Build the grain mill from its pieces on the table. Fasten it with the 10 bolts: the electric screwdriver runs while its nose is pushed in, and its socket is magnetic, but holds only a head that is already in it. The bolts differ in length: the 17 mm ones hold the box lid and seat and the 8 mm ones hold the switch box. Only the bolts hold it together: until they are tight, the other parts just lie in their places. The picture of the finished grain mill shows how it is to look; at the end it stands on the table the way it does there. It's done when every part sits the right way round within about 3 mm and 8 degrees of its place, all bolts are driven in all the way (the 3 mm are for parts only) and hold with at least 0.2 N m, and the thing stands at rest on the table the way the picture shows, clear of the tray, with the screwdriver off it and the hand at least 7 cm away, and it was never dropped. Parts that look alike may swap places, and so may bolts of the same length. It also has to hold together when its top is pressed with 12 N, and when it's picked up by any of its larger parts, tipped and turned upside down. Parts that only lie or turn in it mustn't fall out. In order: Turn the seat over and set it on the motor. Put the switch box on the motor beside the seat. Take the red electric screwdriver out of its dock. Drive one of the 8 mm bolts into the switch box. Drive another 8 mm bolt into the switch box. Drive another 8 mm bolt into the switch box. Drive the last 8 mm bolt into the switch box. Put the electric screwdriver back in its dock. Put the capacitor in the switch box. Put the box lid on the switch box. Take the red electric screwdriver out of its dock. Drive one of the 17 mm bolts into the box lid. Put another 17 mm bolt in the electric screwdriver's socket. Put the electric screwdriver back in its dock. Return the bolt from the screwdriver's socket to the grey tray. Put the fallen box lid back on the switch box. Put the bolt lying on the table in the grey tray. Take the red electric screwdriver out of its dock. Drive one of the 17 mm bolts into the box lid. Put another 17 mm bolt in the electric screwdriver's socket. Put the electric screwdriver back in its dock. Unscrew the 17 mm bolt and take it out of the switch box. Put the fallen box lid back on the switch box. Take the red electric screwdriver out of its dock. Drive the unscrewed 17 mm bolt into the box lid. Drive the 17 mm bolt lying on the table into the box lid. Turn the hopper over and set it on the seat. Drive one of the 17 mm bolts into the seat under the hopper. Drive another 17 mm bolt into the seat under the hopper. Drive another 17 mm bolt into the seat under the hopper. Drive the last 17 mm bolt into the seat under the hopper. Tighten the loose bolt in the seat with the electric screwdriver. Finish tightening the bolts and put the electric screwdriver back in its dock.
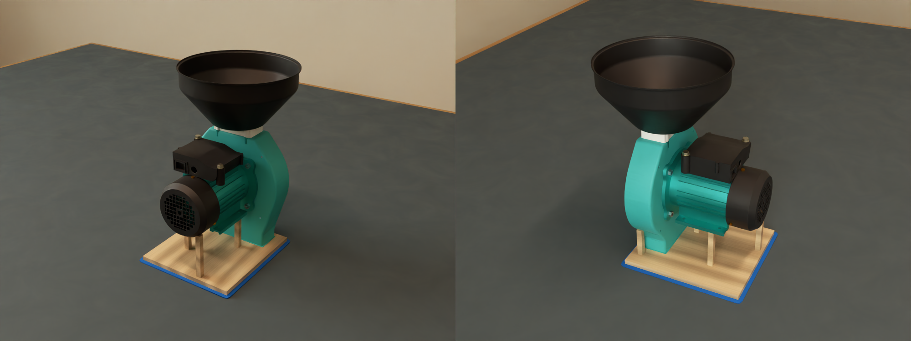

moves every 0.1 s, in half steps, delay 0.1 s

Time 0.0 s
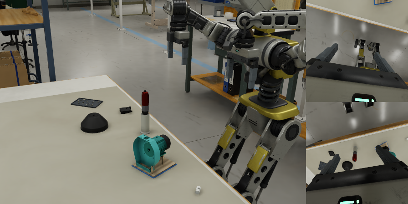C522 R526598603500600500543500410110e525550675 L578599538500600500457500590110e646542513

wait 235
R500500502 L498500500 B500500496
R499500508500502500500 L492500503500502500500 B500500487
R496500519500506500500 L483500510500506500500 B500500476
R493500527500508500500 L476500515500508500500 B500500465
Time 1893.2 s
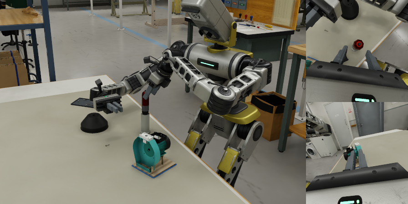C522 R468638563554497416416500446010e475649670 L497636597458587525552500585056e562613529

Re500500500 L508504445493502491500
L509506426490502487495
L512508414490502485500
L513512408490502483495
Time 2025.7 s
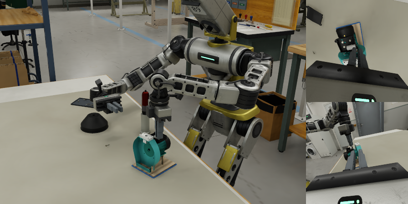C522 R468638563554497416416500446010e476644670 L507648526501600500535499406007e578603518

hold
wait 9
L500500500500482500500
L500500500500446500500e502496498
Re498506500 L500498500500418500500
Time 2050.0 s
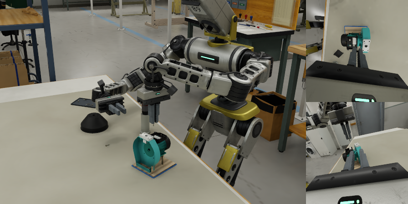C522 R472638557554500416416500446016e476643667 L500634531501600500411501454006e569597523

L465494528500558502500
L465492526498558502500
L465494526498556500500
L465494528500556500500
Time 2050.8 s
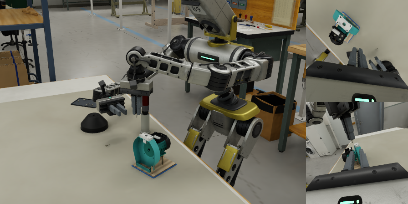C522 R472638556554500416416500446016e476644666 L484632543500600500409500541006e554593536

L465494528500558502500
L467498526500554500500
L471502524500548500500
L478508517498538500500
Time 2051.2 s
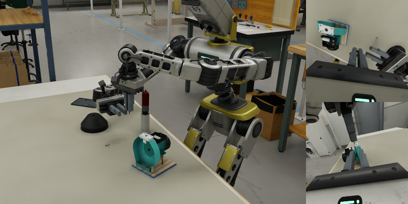C522 R472638556554500416416500446016e476644666 L477631549500600500433500574006e548591545

L487512510498524500500
L493514505500512500500
L498512502
L500508500
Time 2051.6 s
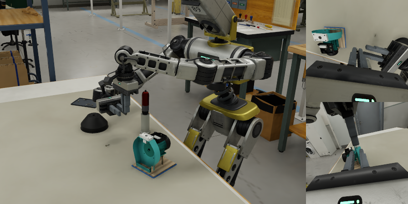C522 R472638556554500416416500446016e476644666 L475634551500600500442500581006e546592547

hold
hold
hold
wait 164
R502500496
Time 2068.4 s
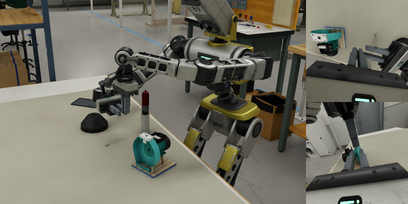C522 R472638556554500416416500446016e476644666 L475634551500600500442500581006e546592547

R505500491500500500497
R511500487500500500509
R512500482500500500497
R512500480
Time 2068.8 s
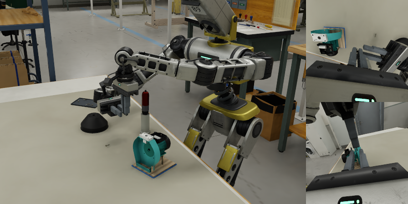C522 R474638553554500416416500446013e476644664 L475634551500600500442500581006e546592547

R510502483
R509502487
R505500491
R504500496
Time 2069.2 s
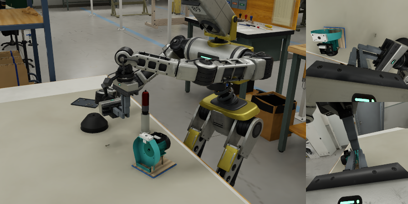C522 R476638550554500416416500446010e477644662 L475634551500600500442500581006e546592547

R502500498
hold
R500500500500500500497
hold
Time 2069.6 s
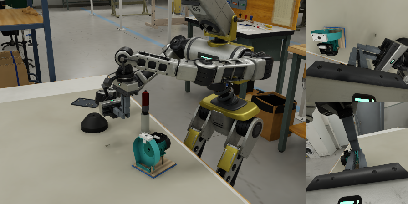C522 R476638550554500416416500446004e477644662 L475634551500600500442500581006e546592547

R500500500500500500497
hold
hold
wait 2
R500500500500500500509
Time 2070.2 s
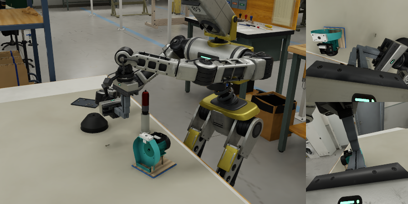C522 R476638550554500416416500446001e477644662 L475634551500600500442500581006e546592547

hold
hold
R500500500500500500509
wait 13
L500500500500502500515
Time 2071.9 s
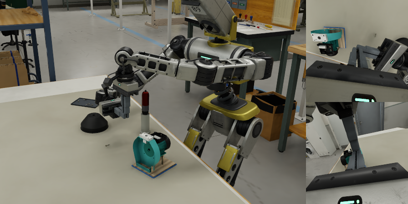C522 R476638550554500416416500446002e477644662 L475634551500600500442500581006e546592547

L500500500500502500510
hold
hold
hold
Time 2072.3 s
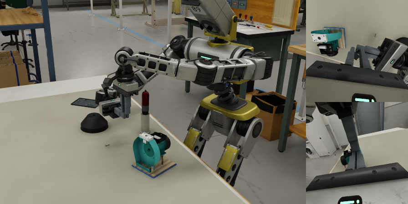C522 R476638550554500416416500446002e477644662 L475634551500600500442500582016e546592547

L500498500
L500494500
L500486500
R500500500500500500509 L500480502
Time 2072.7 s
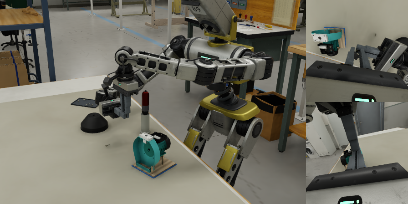C522 R476638550554500416416500446002e477644662 L475633551500600500442500582016e546592547

L500474502
L500468500
L500472498
L500482500
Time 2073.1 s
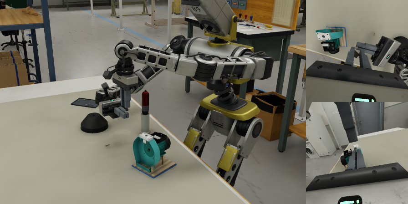C522 R476638550554500416416500446002e477644662 L475627551500600500442500582016e546588549

L500490500
hold
hold
hold
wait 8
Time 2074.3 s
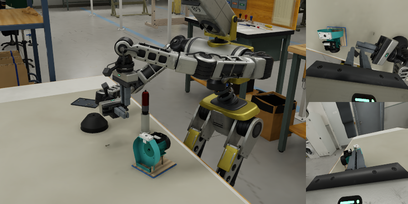C522 R476638550554500416416500446002e477644662 L475625551500600500442500582016e545587549

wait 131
L502500504500498500500
L509502509502496500500e510498485
L520506518504492500505
L536510530504488500500
L549516543506482499508
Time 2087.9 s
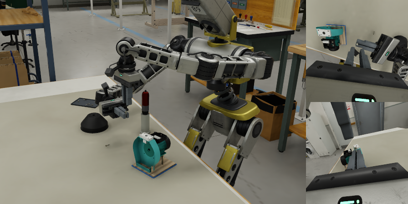C522 R476638550554500416416500446002e477644662 L479626554500600501439499579021e549589543

L558522552510476499500
L563530555512472499509e539528451
Re498496500 L563540555514466498500
L558550552516462496510e536542466
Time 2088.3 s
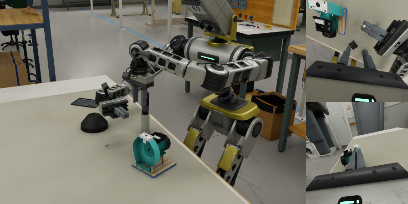C522 R476637550554500416416500446002e477643662 L492632565499600508425494566037e557597532

Re496506500 L552558544517460494500
L545562539517458494510e533550476
L538572532519456490500
L527574521519456490505
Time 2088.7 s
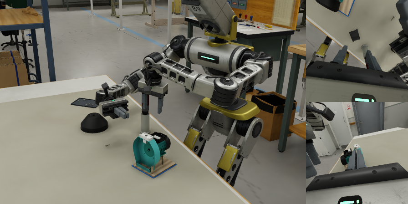C522 R476638550554500416416500446002e477644662 L503645574498598520408491538057e565608527

L515580508517458490500
L502576498515462490500
L490566487513468490500
L486552484509476493500
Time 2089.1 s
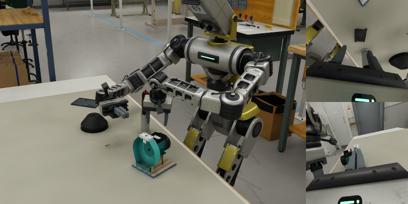C522 R476638550554500416416500446002e477644662 L505662576498595532400496507062e570619526

L488534485505484495500
L491520491504492498500
hold
hold
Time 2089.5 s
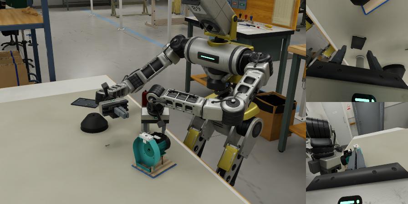C522 R476638550554500416416500446002e477644662 L502669573498593536400499496062e571622527

hold
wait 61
L500502500
L500506500
L500512504
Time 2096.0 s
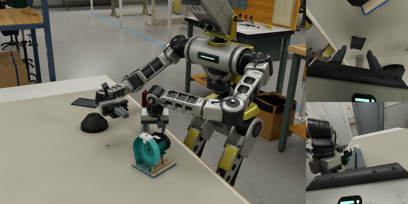C522 R476638550554500416416500446002e477644662 L502669573498593536400499496062e571622527

L499520508
L499528510
L499530510
L499528510e498508504
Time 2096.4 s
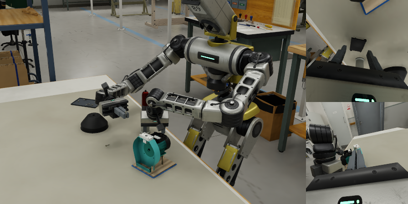C522 R476638550554500416416500446002e477644662 L502674575498593536400499496062e570625529

L499524510
L499518506500498500500
L500512504
L500506502
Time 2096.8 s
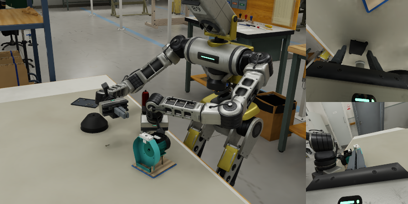C522 R476638550554500416416500446002e477644662 L502679577498593536400499496062e570626529

hold
hold
L500500500500500500496
hold
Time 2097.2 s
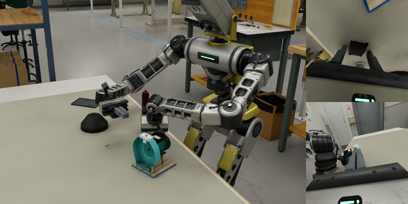C522 R476638550554500416416500446002e477644662 L502680577498593536400499496058e570627530

L500500500500500500496
hold
L500500500500500500496
hold
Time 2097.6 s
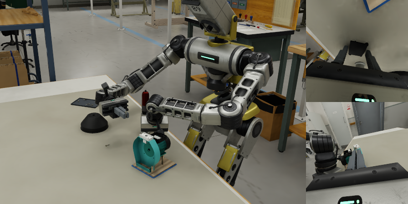C522 R476638550554500416416500446002e477644662 L502680577498593536400499496050e570627530

L500500500500500500496
hold
L500500500500500500496
hold
L500498500500500500496
L500496500
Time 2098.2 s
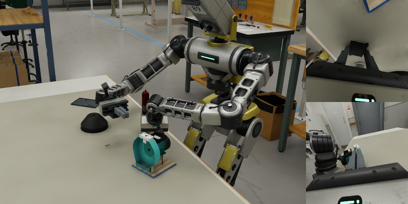C522 R476638550554500416416500446002e477644662 L502680577498593536400499496046e570627530

L500490500
L500484500
L500478500
L500476500
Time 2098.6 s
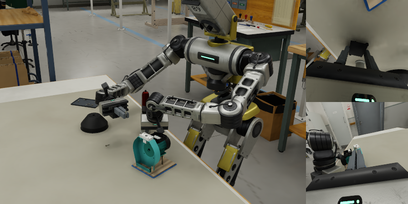C522 R476638550554500416416500446002e477644662 L502676577498593536400499496046e570625529

L500476500
L500482500
L500490500
L500496500
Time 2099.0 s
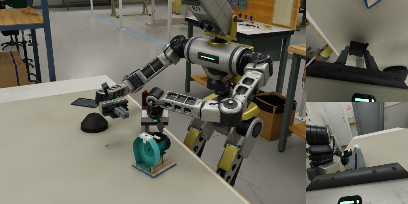C522 R476638550554500416416500446002e477644662 L502672577497593536400499496046e570624528

L500498500
hold
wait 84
L500492496
L501482492500498500500
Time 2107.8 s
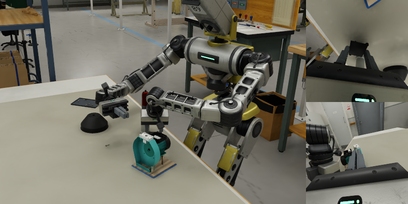C522 R476638550554500416416500446002e477644662 L502672577497593536400499496046e570624528

L502464486498492498500
L501448478498488498500
L502432468498484498500
L503422457496478496500e510452479
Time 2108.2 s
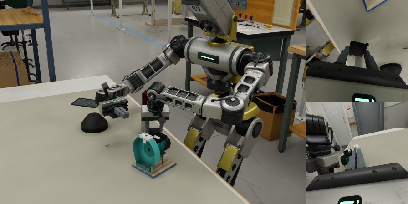C522 R476638550554500416416500446002e477644662 L502664574496594534400499490046e571620526

L502420449494474497500
L503424443496470496500
L506432435496466496500
L505440427494464497500
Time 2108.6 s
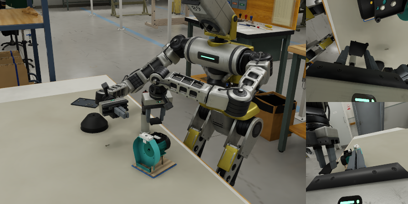C522 R476638550554500416416500446002e477644662 L503647563492595530404501471046e574610522

L505456423494462499500
L505474419494458501500
L505494423496460498500
L504510435496466500500
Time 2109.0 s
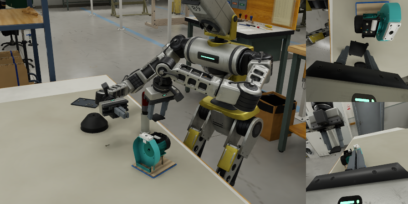C522 R476638550554500416416500446002e477644662 L504637543484596521420500440046e582604517

R500500500 L503518453496476500500
L503518471498486500500
L502512486500492500500
hold
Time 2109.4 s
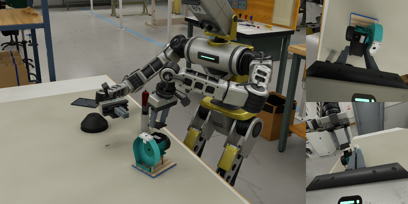C522 R476638550554500416416500446002e477644662 L505640534481597517431499428046e585605516

hold
hold
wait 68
L500504500
L500514500
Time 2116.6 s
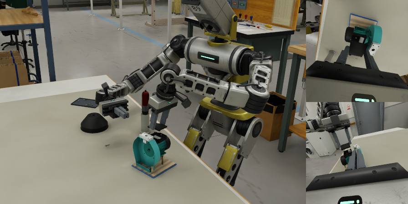C522 R476638550554500416416500446002e477644662 L505640534481597517431499428046e585605516

L500524500
L500532500
L500534502e502508500
L500526502
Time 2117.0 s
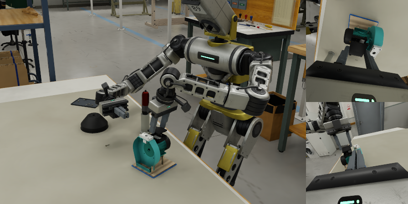C522 R476638550554500416416500446002e477644662 L505646534481597517431499428046e586608516

L500514500498500500500
L500508500
hold
hold
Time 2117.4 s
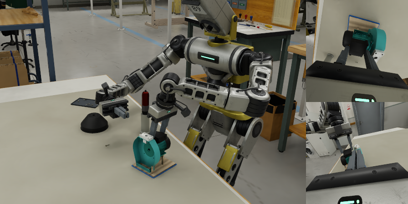C522 R476638550554500416416500446002e477644662 L505649534481597516431499428046e586608516

hold
hold
hold
hold
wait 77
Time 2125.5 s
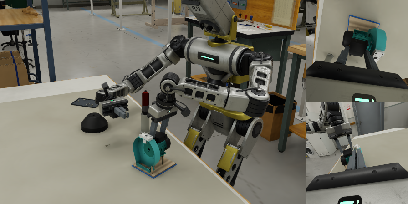C522 R476638550554500416416500446002e477644662 L505649534481597516431499428046e586608516

hold
hold
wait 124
L500500500500500500514
L500500500500500500509
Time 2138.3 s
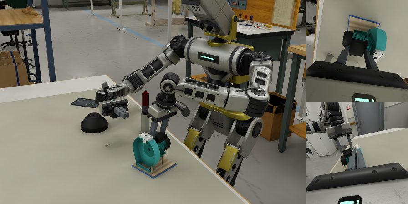C522 R476638550554500416416500446002e477644662 L505649534481597516431499428051e586608516

hold
L498500500
hold
L500498500
L502496498
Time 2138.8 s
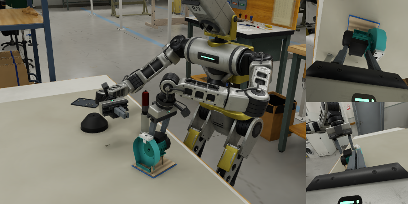C522 R476638550554500416416500446002e477644662 L505649534481597516431499428055e586609516

L502488498
L504482498
L505476495
L505472495
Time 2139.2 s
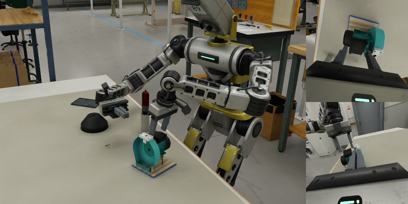C522 R476638550554500416416500446002e477644662 L506646534481597516431499427055e586607515

L504474498
L502480498
L502490498
hold
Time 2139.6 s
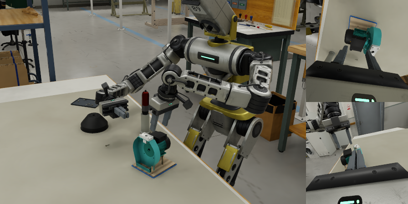C522 R476638550554500416416500446002e477644662 L507641533481597516431499427055e587605515

L500500500
hold
hold
L500500500
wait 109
L500500500500504500500
L498498504498510502500
L497496508496518504500
